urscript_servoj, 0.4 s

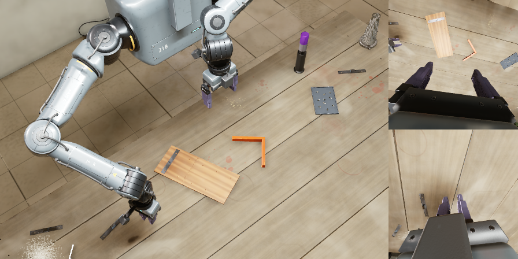R joints 63 68 -95 104 -63 -17 9, 374 -386 100, 0 0 -100, 92 40 0, 22. L joints 133 8 -106 121 -59 32 -152, 319 -17 433, 0 0 -100, -4 100 0, 94. Torso joints 668. Base. Camera 1068 -576 1563, -50 30 -81, 59 80 -7
servoj([1.0994, 1.1802, -1.6582, 1.8159, -1.0952, -0.2912, 0.1605]) # right
rq_move(196) # right
servoj([2.3156, 0.1434, -1.8424, 2.1092, -1.0384, 0.5513, -2.6544]) # left
rq_move(0) # left
set_torso([0.668])
set_base([0.000, 0.000, 0.0000])

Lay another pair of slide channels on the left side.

servoj([1.0212, 1.3429, -1.6719, 1.8331, -0.9758, -0.2714, 0.0851]) # right
rq_move(158) # right
servoj([2.2531, 0.3190, -1.9003, 2.2698, -1.0717, 0.4300, -2.3616]) # left
rq_move(125) # left
